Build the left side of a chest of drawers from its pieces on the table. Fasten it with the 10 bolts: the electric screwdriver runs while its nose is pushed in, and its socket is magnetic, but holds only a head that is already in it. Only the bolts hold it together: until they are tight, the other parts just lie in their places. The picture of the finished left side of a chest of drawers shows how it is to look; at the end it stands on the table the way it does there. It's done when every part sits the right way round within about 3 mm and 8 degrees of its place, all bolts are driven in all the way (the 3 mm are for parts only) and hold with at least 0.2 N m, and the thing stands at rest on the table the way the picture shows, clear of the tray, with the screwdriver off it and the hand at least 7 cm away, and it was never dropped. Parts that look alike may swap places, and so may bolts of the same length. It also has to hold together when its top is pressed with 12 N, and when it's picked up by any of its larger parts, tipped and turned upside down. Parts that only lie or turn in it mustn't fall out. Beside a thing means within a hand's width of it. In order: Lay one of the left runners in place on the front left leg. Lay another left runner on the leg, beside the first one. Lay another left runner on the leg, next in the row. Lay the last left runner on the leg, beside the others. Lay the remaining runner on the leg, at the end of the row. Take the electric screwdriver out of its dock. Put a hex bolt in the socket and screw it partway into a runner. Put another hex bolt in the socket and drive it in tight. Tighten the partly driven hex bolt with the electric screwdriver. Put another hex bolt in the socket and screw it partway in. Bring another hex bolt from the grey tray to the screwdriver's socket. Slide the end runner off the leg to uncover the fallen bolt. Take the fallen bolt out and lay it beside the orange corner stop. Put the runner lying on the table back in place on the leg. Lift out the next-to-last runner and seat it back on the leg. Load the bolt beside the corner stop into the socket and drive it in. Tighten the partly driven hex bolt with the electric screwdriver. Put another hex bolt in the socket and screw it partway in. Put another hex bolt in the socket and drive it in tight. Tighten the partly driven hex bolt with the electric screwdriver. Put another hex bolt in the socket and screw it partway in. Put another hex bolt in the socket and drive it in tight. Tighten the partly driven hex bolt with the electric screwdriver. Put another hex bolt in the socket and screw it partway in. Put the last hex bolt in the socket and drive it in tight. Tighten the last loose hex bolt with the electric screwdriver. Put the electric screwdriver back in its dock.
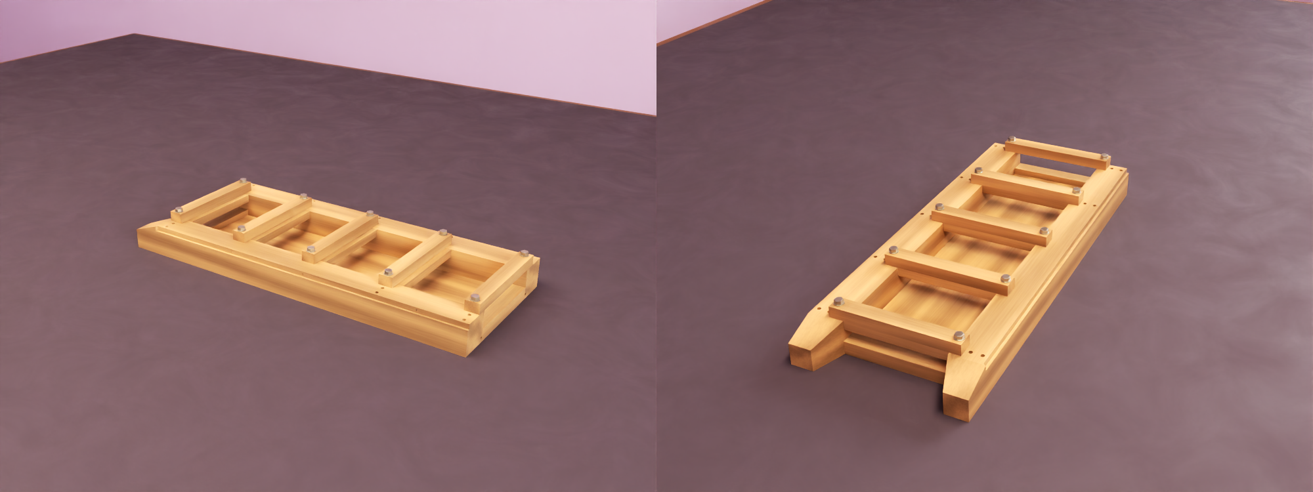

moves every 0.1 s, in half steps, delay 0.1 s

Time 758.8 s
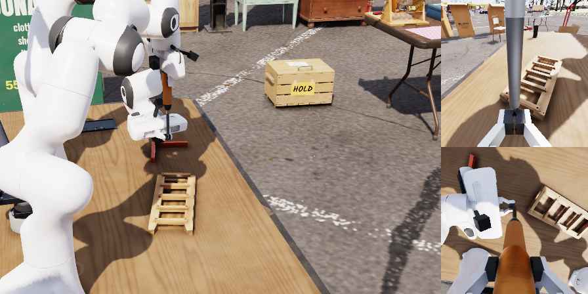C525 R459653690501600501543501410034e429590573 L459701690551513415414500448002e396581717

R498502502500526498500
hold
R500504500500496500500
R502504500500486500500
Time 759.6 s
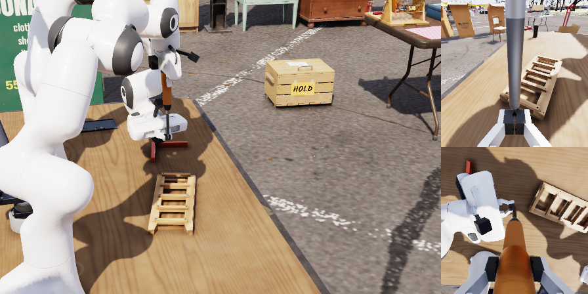C525 R459653690501600501540500409034e429590574 L459701690551513415414500448002e396581717

R500504500502488500500
R500504500502488500500
R500502500500490500500
R500502500500494500500
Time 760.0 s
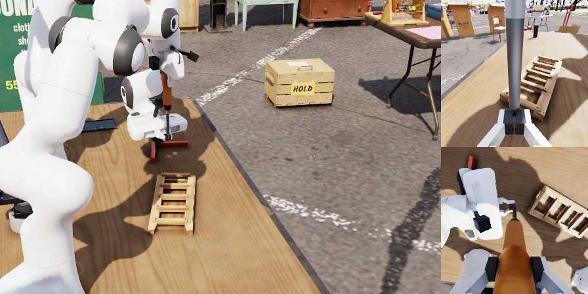C525 R459653690501600501548500412034e429590573 L459701690551513415414500448002e396581717

hold
hold
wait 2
Re491498502
hold
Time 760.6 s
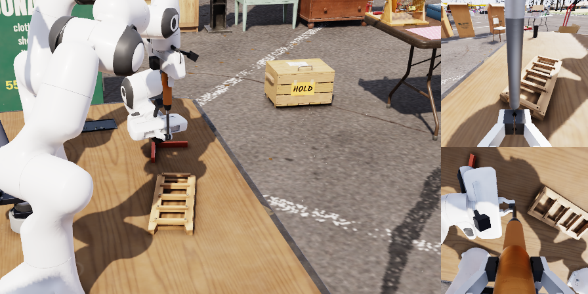C525 R459653690501600501549501413034e429590574 L459701690551513415414500448002e396581717

hold
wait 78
R500502500
R500502500500494500500
R500502500500482500500
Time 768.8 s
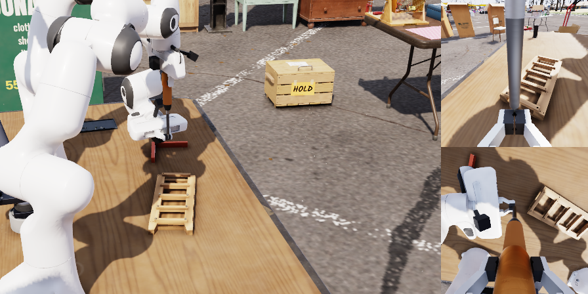C525 R459653690501600501550500414034e428590574 L459701690551513415414500448002e396581717

R500502500500472500500
R500502500500468500500
R500502500500468500500
R500498500500468500500
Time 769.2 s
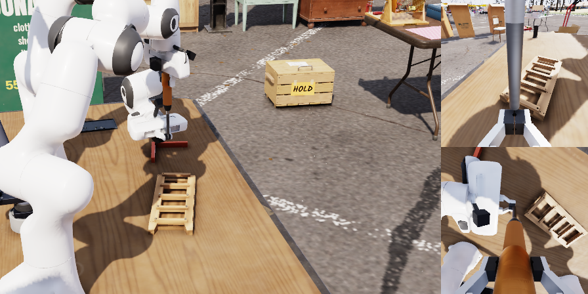C525 R459653690501600501568500427034e429590573 L459701690551513415414500448001e396581717

R500500500500468500500
R500500500500468500500
R500498500500468500500
R502498500500468500500
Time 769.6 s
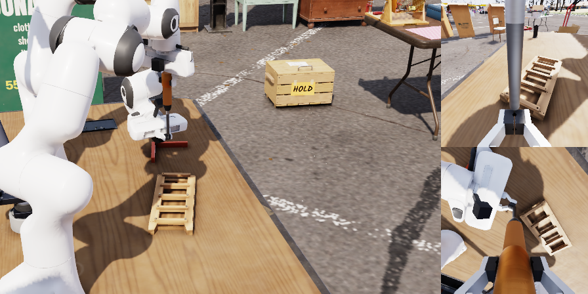C525 R459653690501600501584500446034e430590573 L459701690551513415414500448002e396581717

R502498500500468500500
R500500500500468500500
R500500500500468500500
R500500500500470500500
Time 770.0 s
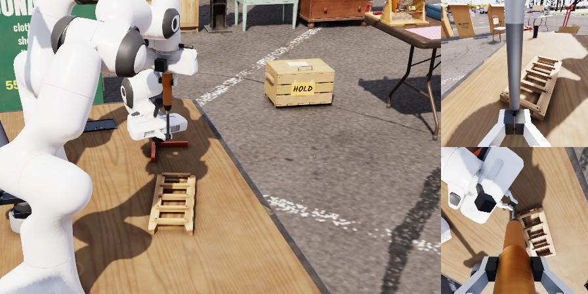C525 R459653690500600502595500469034e431590573 L459701690551513415414500448001e396581717

R500498500500470500500 L500500500
R500498500500468500500
R500498500500474500500
R500498500500494500500
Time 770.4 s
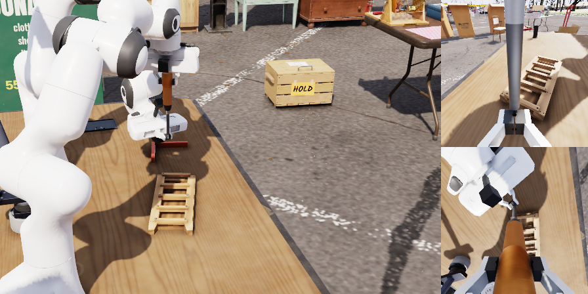C525 R459653690500600502600500490034e432590573 L459701690551513415414500448002e396581717

R500498500500512500500
R500498500500518500500
R500498500500516500500
R500500500500510500500
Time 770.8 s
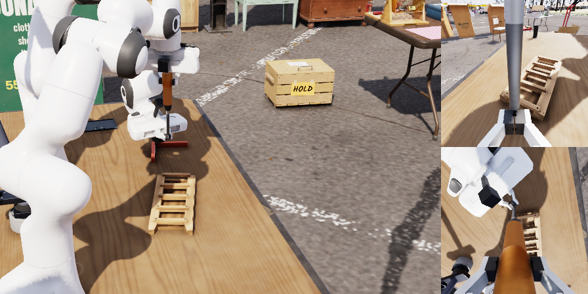C525 R459653690500600502598500480034e431590573 L459701690551513415414500448002e396581717

hold
R500500500
hold
R500498500500502500500
R500498500500506500500
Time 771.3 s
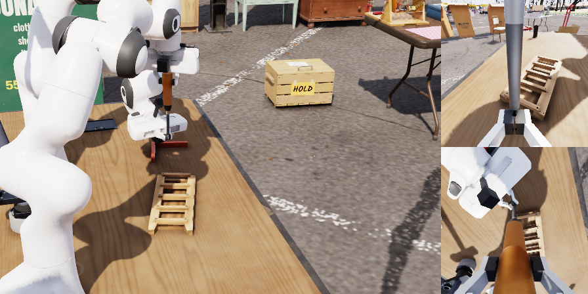C525 R459653690500600502598501478034e431590573 L459701690551513415414500448002e396581717

R500498500500510500500
R500498500500514500500
R500498500500514500500
R500498500500510500500
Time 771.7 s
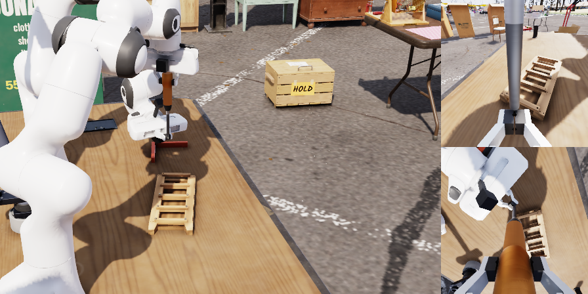C525 R459653690500600502595501469034e431590573 L459701690551513415414500448002e396581717

R500500500
hold
R500500500500498500500
hold
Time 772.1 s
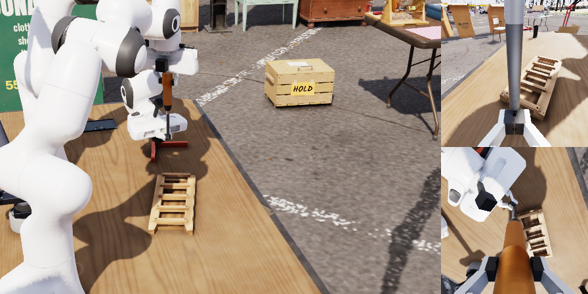C525 R459653690500600502595501468034e431590573 L459701690551513415414500448002e396581717

R500500500500498500500
hold
hold
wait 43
L500500500500500500514
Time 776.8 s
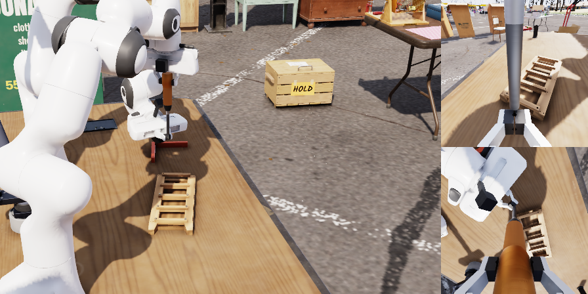C525 R459653690500600502595501469034e431590573 L459701690551513415414500448002e396581717

L500500500500500500508
L498500502
L495500505
L491502515500500502500
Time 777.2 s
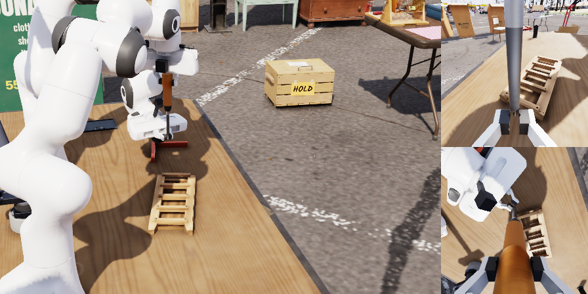C525 R459654690500600501595501469034e431590573 L458701691551513415414500448010e396581717

L486502528501500504500
R500498498 L481504543505500507500
R504502489 L478506563510498514505
R511506476 L475508579512498521500
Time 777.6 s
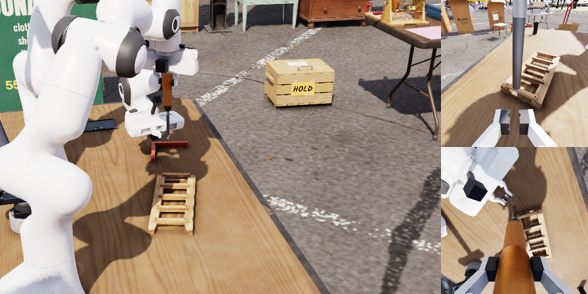C525 R459654689500600501595500469034e431590572 L454702700551519416415496448010e393580718

R522510459 L470510590515498527500
R529516446 L466514593519496530497
R536524430 L461518594521494530500
R536528417 L456522591520492532500
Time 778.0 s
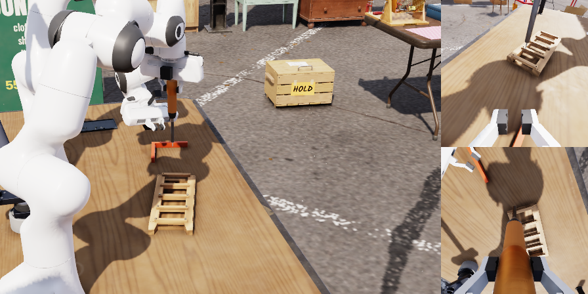C525 R465658678500600502595501469034e431583564 L447704720547539421419485444011e387577719

R539528416 L448520588522490533500
R536526419 L443518585522490533500
R535526425 L437518582522490533500
R533526435 L432520579524488533500
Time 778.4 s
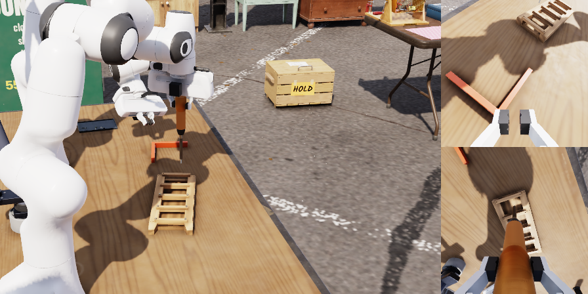C525 R473665661500600502595501469034e428577554 L435709738541561432428475435011e382575719

R526528450 L428516576525488531500
R517528467 L427516571525486529500
R507526483 L422518568527484530500
R503522493 L416520563526484532500
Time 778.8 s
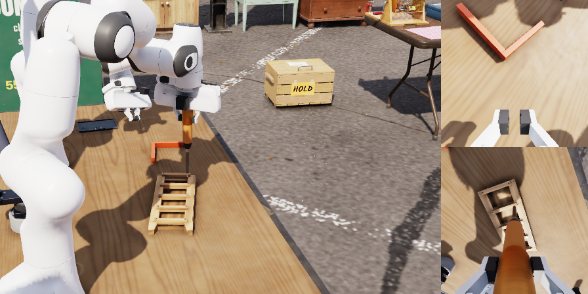C525 R477671653500600502595501469034e429576552 L419712754532580449442474423011e376573718

R503516496 L414520557527484530500
R502508498 L411520550529484530500
L406520545531482528500
L403518540532480526500
